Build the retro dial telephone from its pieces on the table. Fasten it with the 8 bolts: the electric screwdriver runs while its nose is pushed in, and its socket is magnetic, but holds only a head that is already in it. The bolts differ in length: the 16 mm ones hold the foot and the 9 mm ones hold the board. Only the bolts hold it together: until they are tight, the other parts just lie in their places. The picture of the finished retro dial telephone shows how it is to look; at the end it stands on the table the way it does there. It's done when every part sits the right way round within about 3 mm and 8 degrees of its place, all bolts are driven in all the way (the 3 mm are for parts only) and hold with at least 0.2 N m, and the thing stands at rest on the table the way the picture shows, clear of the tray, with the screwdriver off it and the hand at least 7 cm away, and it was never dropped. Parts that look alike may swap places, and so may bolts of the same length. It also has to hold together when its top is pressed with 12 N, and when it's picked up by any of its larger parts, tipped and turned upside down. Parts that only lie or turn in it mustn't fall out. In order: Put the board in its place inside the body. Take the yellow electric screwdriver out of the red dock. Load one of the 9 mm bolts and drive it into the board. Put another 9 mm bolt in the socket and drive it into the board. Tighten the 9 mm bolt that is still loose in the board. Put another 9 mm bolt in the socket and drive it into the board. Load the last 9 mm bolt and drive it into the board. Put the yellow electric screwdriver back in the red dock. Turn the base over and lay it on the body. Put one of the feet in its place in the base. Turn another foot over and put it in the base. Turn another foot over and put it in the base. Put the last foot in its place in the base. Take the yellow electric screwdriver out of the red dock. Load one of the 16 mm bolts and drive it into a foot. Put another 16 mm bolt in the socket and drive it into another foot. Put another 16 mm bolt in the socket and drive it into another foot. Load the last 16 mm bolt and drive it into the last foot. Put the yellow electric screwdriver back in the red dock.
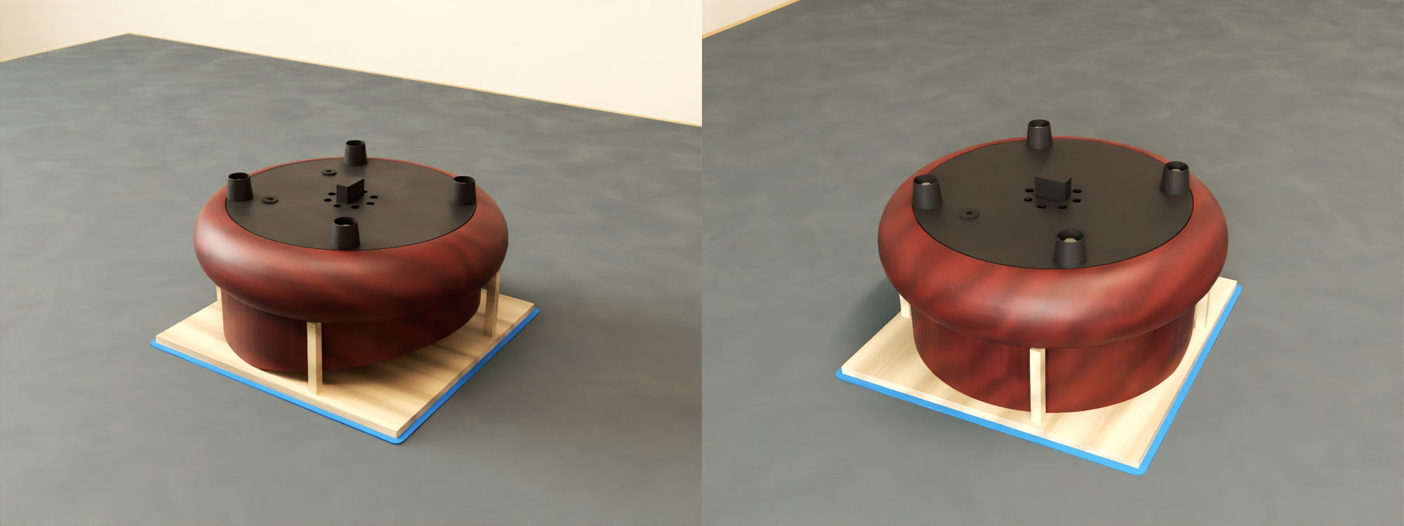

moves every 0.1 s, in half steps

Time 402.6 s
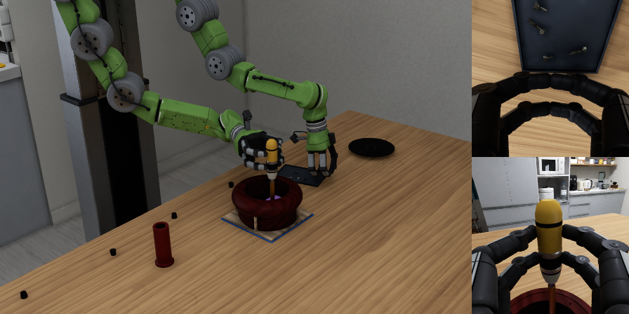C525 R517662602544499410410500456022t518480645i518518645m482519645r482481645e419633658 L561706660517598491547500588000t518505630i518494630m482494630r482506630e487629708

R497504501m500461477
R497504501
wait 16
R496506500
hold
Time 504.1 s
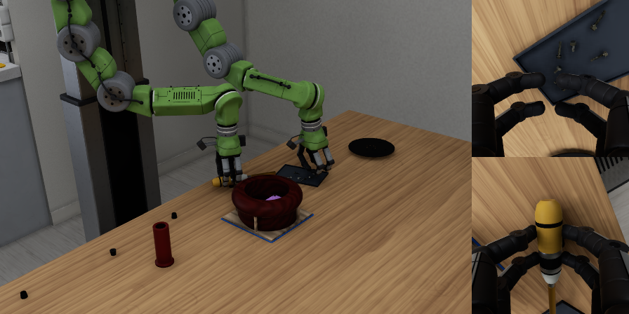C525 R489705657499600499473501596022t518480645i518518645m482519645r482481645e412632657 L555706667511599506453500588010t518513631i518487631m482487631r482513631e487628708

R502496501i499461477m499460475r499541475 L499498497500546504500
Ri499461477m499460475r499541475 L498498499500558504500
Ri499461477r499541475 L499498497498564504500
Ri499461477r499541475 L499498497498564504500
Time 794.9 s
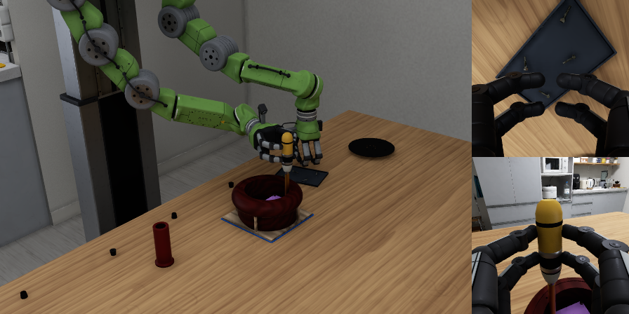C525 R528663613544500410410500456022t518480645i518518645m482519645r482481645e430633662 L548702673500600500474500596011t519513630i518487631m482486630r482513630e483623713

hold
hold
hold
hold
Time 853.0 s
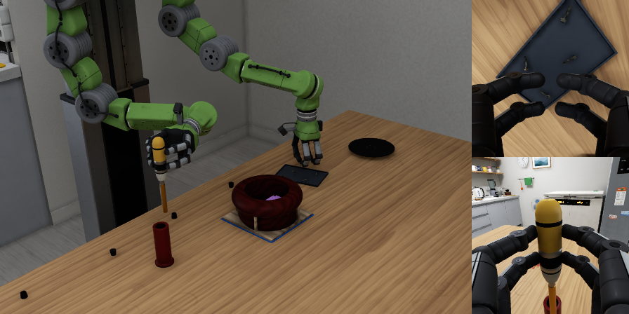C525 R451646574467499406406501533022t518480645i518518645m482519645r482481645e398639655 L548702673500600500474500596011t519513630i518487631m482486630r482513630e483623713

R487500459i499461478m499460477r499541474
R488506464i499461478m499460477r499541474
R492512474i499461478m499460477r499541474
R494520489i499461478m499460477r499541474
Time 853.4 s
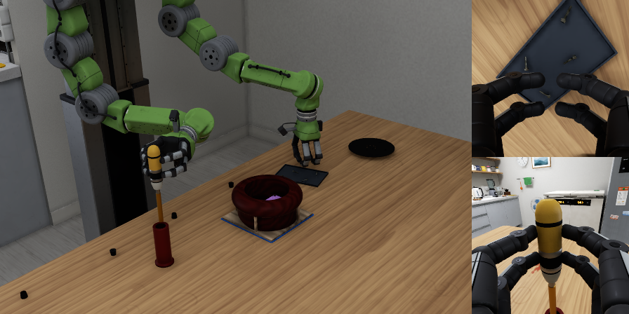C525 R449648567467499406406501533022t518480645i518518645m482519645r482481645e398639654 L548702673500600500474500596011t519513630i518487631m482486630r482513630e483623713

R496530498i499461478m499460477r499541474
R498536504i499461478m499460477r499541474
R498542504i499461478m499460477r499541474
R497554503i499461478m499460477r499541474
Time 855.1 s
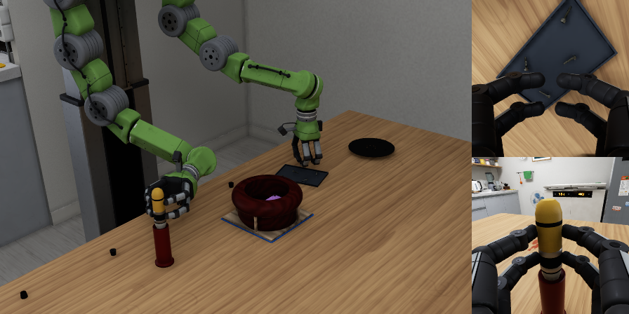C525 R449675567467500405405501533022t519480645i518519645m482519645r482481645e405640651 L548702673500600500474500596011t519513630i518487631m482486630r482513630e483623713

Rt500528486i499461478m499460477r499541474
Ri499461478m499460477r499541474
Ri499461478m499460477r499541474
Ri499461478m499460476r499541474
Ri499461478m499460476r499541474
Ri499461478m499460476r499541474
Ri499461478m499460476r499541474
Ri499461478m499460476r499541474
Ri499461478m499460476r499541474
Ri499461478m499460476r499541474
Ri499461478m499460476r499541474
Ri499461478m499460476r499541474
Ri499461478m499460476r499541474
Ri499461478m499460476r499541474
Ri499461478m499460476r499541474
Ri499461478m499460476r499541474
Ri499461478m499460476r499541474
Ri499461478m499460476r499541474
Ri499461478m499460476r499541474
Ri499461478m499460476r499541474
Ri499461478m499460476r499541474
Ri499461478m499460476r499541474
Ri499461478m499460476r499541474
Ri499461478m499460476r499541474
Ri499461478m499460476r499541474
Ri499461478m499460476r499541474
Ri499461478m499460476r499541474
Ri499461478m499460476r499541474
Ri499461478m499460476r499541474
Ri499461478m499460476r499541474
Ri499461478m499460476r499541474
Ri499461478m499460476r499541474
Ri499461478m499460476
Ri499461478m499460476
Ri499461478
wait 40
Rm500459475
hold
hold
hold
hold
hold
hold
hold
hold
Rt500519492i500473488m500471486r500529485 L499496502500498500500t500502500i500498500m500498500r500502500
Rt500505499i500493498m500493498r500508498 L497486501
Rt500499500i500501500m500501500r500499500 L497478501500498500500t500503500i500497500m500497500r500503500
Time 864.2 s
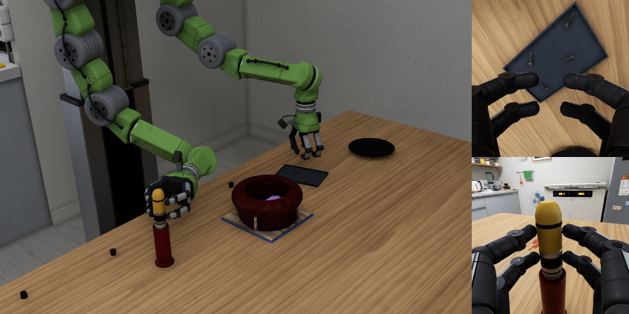C525 R449675567468500405405501532028t519477646i518522646m482523646r482478646e406640651 L547695673501600500462500592024t519520630i518480631m482480630r482520631e482621714

R498500504t500490500i500510500m500510500r500490500 L490486493500460500500t500507501i500493500m500493500r500507500
R500500509t500496500i500505500m500504500r500496500 L488490492500456500500t500501500i500498500m500498500r500502500
R504500520t500492500i500509500m500508500r500492500 L489492491500456500500t500506500i500493500m500494500r500507500
R508498530t500497500i500504500m500504500r500496500 L489492491500456500500t500501500i500498500m500498500r500502500
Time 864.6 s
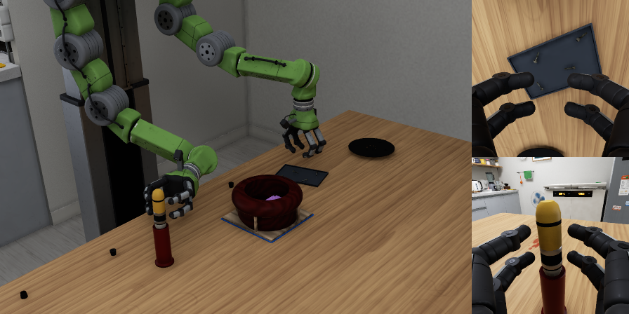C525 R450675569468500405405501532042t519470646i518528646m482529646r482472646e406640652 L545693671501600500434500575034t519525631i518475631m482475630r482525631e481619713

R512498542500500496500t500491500i500509500m500509500r500491500 L490494493500456500500t500507500i500493500m500493500r500507500
R515494550500500485500t500494500 L490494493500456500500t500502500i500499500m500498500r500502500
R519492546505498469500 L490492493499458502500t500506502i500494503m500494503r500506503
R522490534508498453500i500503500 L490492493500458500500t500501500i500499500m500499500r500501500
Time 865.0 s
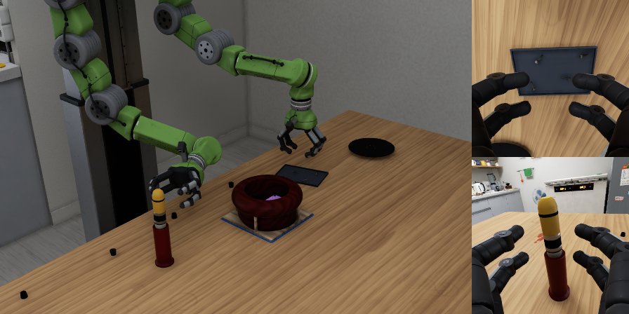C525 R454674579469505405406512531058t519462646i518536646m482537646r482464646e404640654 L543691669500600500413500549044t519530631i518470632m482470631r482530631e480618713

R523486523509498436500 L488494492500456500500t500505503i500493505m500494505r500506505
R521482516512500424500t500500501r500499501 L489494491500456500500t500504504i500495505m500495505r500505505
R519480515515504417500 L489492491500456500500t500508510i500489512m500489512r500511512
R521482516518508416500 L489492491500458500500t500514513i500487511m500490511r500510511
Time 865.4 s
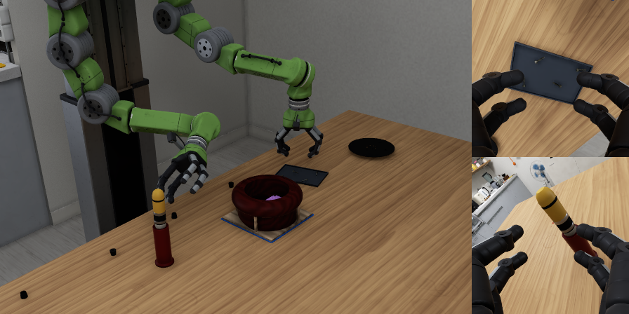C525 R459672584479528407426557535060t519462647i518538646m482538646r482462647e398640656 L541690667500600501401500517058t519536637i518462639m482462638r482538638e480616712

R522482514521514419500 L490492493500462500500t500517510i500484508m500484508r500516508
R520480513522518420500 L494494495498470499500t500519505i500484504m500483504r500517504
R520480513526522422500 L495496498498482499500t500518501i500483501m500481501r500519501
R520482513529526425500 L496500500500490500500t500518500i500482500m500482500r500518500
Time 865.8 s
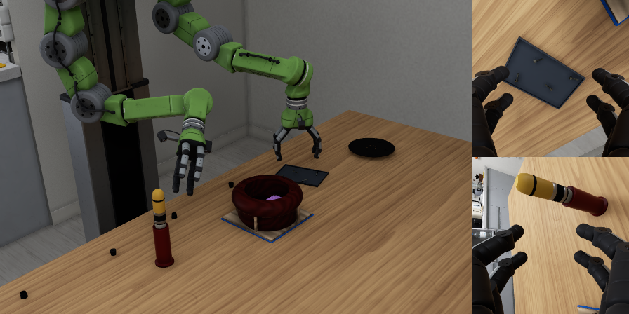C525 R465668587493553416477581553059t519462647i518538646m482538646r482462647e394639657 L540689666500600500400500494101t519559647i518442647m482442647r482558647e479615712

R520482513532532429500e502502496 Li500484499m500484499r500516499
R520482513535534432500 L498498499t500507500m500490500r500510500
R519484511538538434500 Lt500506499
R519482511541542437500 Lt500503499
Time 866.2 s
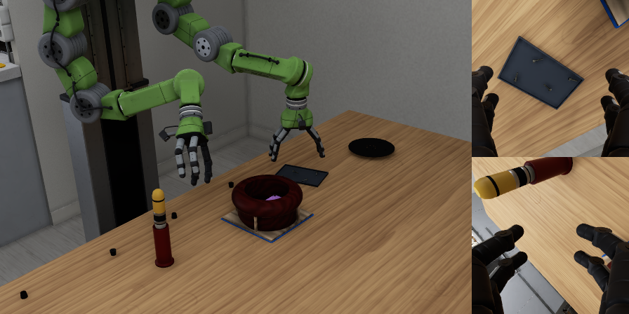C525 R470666590507573432534562571059t519462647i518538646m482538646r482462647e394639656 L540689665500600500400500492126t519572647i518426646m482426646r482574646e479615712

R518482513543546443500 Lt500502500
R520482513545548448500
R521484512548550451500
R522484510551552455500
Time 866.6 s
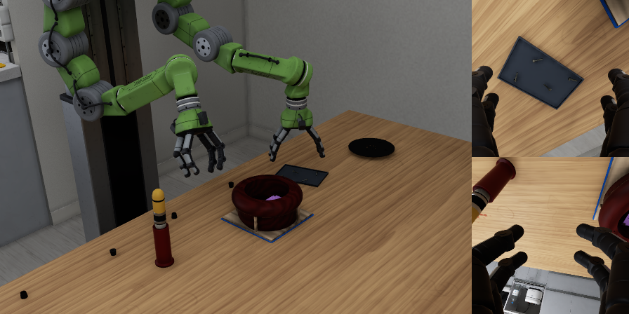C525 R475662593520587455576515563059t519462647i518538646m482538646r482462647e398636653 L540689665500600500400500493126t519574647i518426646m482426647r482574647e479615712

R521482512553552460500
R521482512555554465500e525490474
R521484512558556469500
R521486512560556474500
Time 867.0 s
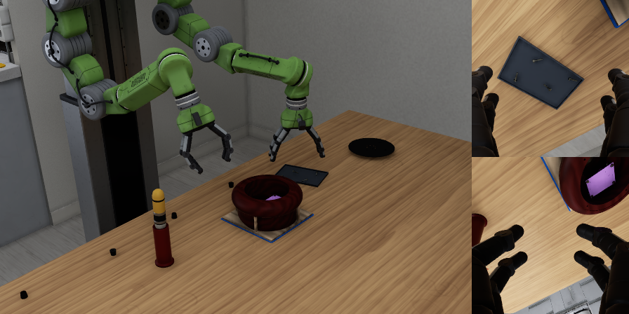C525 R481659596533593481593472523059t519462647i518538646m482538646r482462647e403634648 L540689666500600500400500493126t519574647i518426646m482426647r482574647e479616712

R521486512563554482500
R520484513565554487500
R520484513565556492500
R520486513565554496500
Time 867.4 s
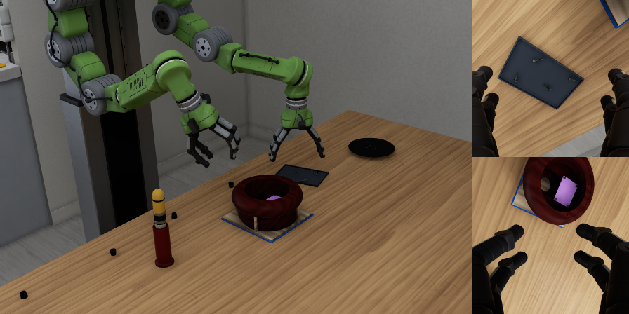C525 R486656600541591510587464466059t519462647i518538646m482538646r482462647e407628641 L540689665500600500400500493126t519574647i518426646m482426647r482574647e479616712

R521486512567552502500
R521486512569550507500
R523486512569548513500e523476462
R523486512569546518500
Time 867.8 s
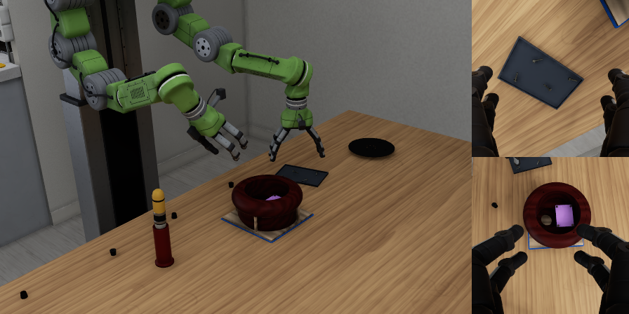C525 R491653603546580538566498425059t519462647i518538646m482538646r482462647e411622634 L540689665500600500400500493126t519574647i518426646m482426647r482574647e479616712

R521486512571544523500
R520486513571540527500
R522488514569536531500
R522488514570532535500
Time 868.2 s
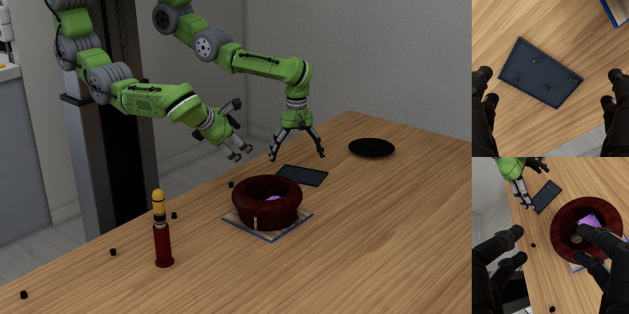C525 R497650607547562563536552422059t519462647i518538646m482538646r482462647e417614626 L540689665500600500400500493126t519574647i518426646m482426647r482574647e479616712

R523490512570528540500e537468455
R523490512566524543500
R521492512556518540500
R515492511546512534500
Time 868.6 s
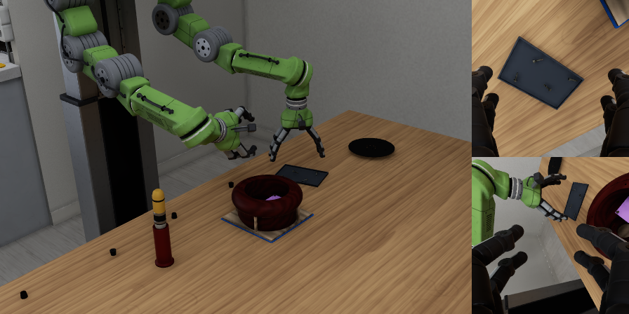C525 R501648609544543579505587450059t519462647i518538646m482538646r482462647e425606616 L540689665500600500400500493126t519574647i518426646m482426647r482574647e479616712

R509492509533508524500e521490479
R504494506519506515500 Le503496497
Re504506495
hold
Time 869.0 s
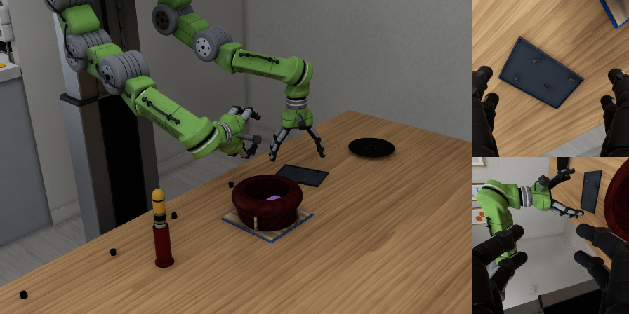C525 R504646611543531585487595471059t519462647i518538646m482538646r482462647e428605613 L540689665500600500400500493126t519574647i518426646m482426647r482574647e479616712

hold
hold
hold
hold
hold
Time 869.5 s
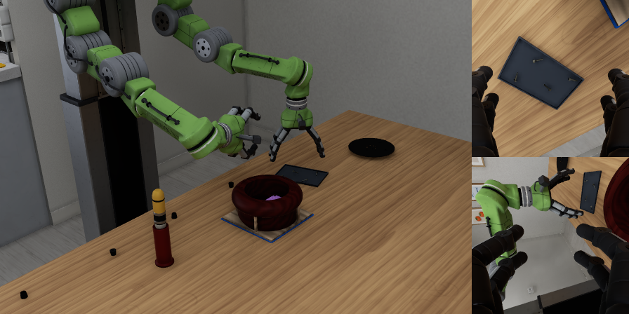C525 R503647611543532585487595471059t519462647i518538646m482538646r482462647e428606614 L540689665500600500400500493126t519574647i518426646m482426647r482574647e479616712

hold
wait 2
B501504500
B502513500
B504522500
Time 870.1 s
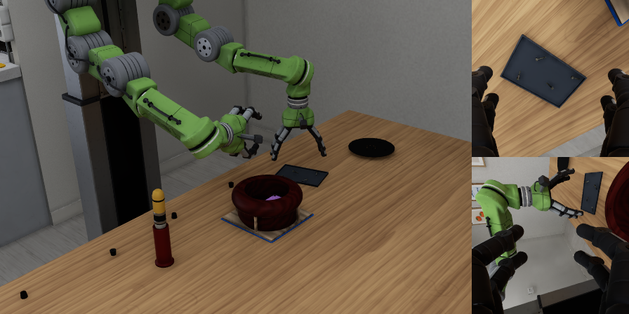C525 R504646611543531585488595471059t519462647i518538646m482538646r482462647e430606615 L541689666501600500400501493126t519574647i518426646m482426647r482574647e481616714

B505531500
B507540500
R506498507500500500500 B508547500
R502498505 B509552500
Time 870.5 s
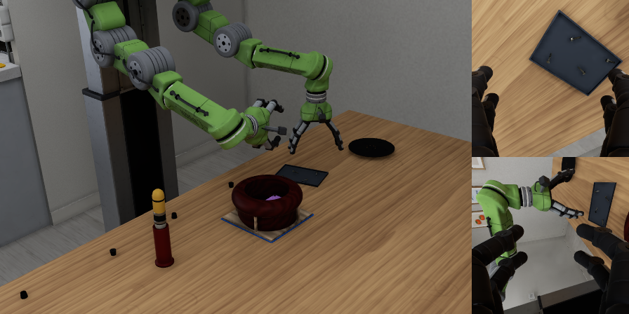C525 R522646624543531585488595471059t519462647i518538646m482538646r482462647e444606625 L558689679500600500400500493126t519574647i518426646m482426647r482574647e495616724

B510556500
B511559500
B511561500
B510561500
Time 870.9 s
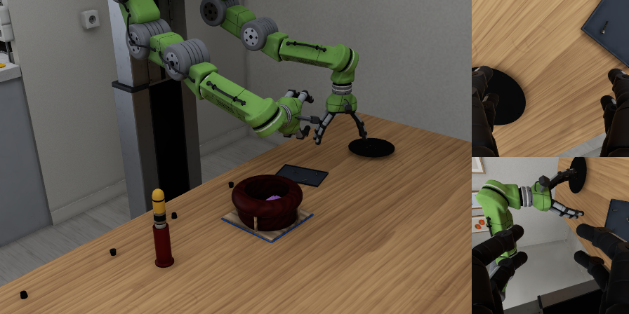C525 R543647639543531585488595471059t519462647i518538646m482538646r482462647e465606640 L580689694500600500400500493126t519574647i518426646m482426647r482574647e516616739

B510558500
B509554501
B509550501
B508544500
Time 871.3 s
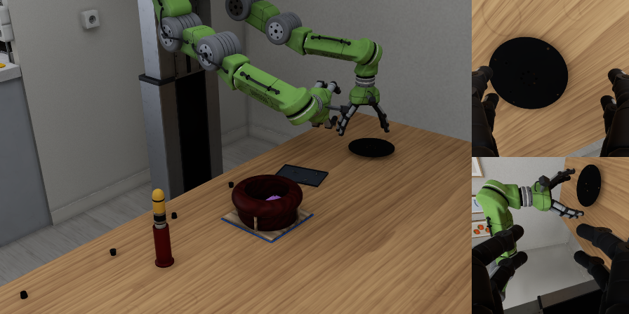C525 R563646654543532585487595471059t519462647i518538646m482538646r482462647e485606655 L599689709500600500400500492126t519574647i518426646m482426647r482574647e536616754

B506537500
B505529500
B504519500
B502509500
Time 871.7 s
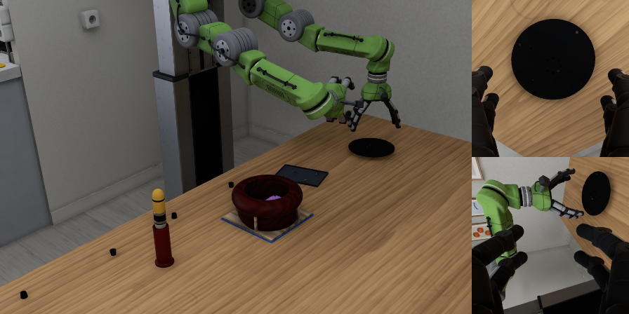C525 R573646661543532585487595471059t519462647i518538646m482538646r482462647e496606663 L609690715500600500400500492126t519574647i518426646m482426647r482574647e547616762

hold
hold
hold
hold
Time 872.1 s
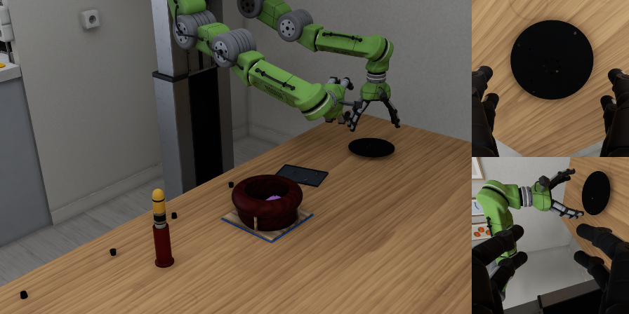C525 R571646660543531585488595471059t519462647i518538646m482538646r482462647e496606663 L608689715500600500400500493126t519574647i518426646m482426647r482574647e547616762

hold
hold
hold
L497498501
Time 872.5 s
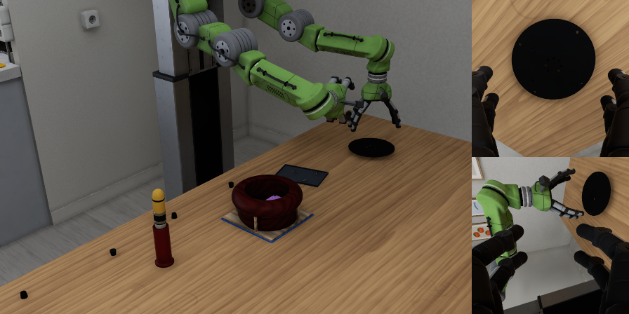C525 R572646661543531585488595471059t519462647i518538646m482538646r482462647e496606663 L608689715500600500400500492126t519574647i518426646m482426647r482574647e547616762

hold
hold
hold
hold
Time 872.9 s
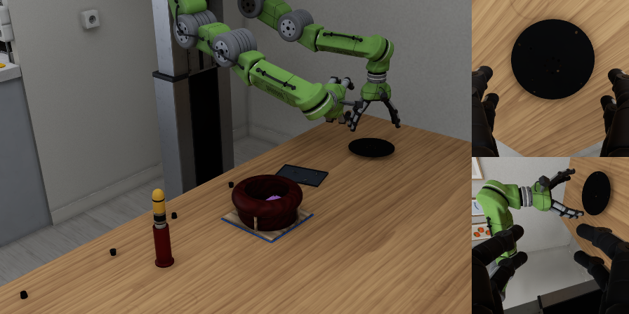C525 R572646660543531585488595471059t519462647i518538646m482538646r482462647e496606663 L608689715500600500400500493126t519574647i518426646m482426647r482574647e547616762

hold
hold
hold
Lt500504498i500496499m500496498r500504498
Lt500512492i500487493m500487493r500513493
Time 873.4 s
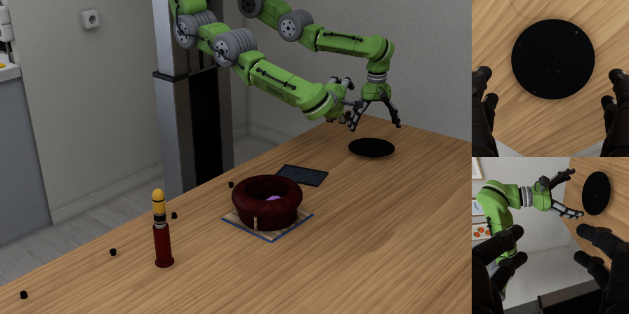C525 R572646660543531585488595471059t519462647i518538646m482538646r482462647e496606663 L608689715500600500400500493126t519576646i518424646m482424646r482576646e547616762

Lt500521485i500478487m500478486r500522486
Lt500522483i500477484m500476484r500524484
Li500483487m500482487r500518487
Li500491493
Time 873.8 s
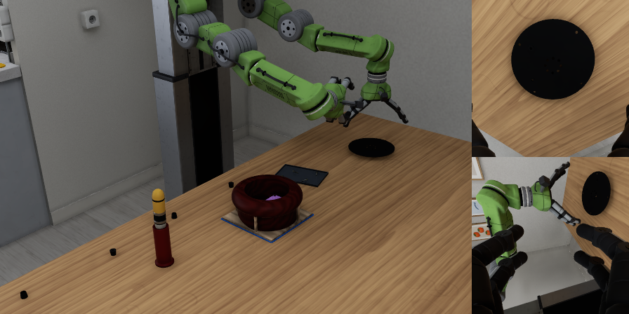C525 R572646660543531585488595471059t519462647i518538646m482538646r482462647e496606663 L608689715500600500400500493126t519600628i518400630m482400630r482600630e547616762

hold
Lm500499499r500501499
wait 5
Rt500499500i500501501m500501501r500499500
Rt500493501i500507502m500508502r500493501
Rt500484503i500519503m500520503r500480503
Rt500473502i500529501m500529501r500470501
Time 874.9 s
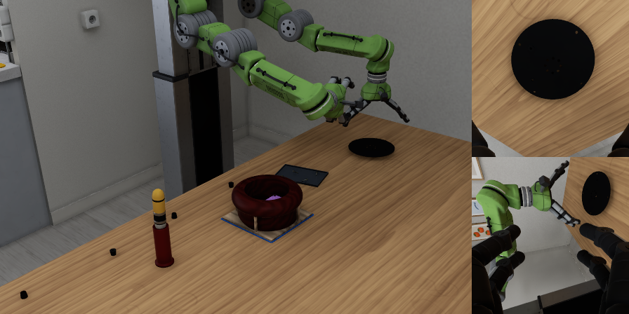C525 R572646660543531585488595471074t519455648i518545648m482546649r482455649e496606663 L608689715500600500400500493126t519601627i518398629m482399629r482602629e547616762

Rt500470498i500529498m500528498r500471498
Rt500481497
Rt500491498
Rt500497499
